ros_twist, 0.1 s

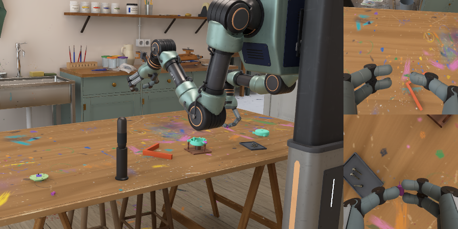R 553 -234 75, -18 8 -98, 81 58 -10, 3, tips 0 -11 129, 12 9 131, -12 10 130. L 575 232 286, 71 -1 -71, -1 -100 0, 26, tips 0 22 130, 12 -21 131, -12 -21 130. Base. Camera -899 1126 553, 79 -57 -21, -58 -82 3

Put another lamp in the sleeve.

right_twist: {linear: {x: 0.002, y: 0.011, z: 0.002}, angular: {x: 0.00, y: 0.00, z: 0.00}}
right_gripper: {position: 0.000}
right_thumb: {thumb_x: 0.000, thumb_y: 0.000, thumb_z: 0.000}
right_index: {index_x: 0.000, index_y: 0.000, index_z: 0.000}
right_middle: {middle_x: 0.000, middle_y: 0.000, middle_z: 0.000}
left_twist: {linear: {x: 0.001, y: 0.010, z: -0.003}, angular: {x: 0.00, y: 0.00, z: 0.00}}
left_gripper: {position: 0.026}
left_thumb: {thumb_x: 0.000, thumb_y: 0.000, thumb_z: 0.000}
left_index: {index_x: 0.000, index_y: 0.000, index_z: 0.000}
left_middle: {middle_x: 0.000, middle_y: 0.000, middle_z: 0.000}
cmd_vel: {linear: {x: 0.000, y: 0.261}, angular: {z: 0.00}}
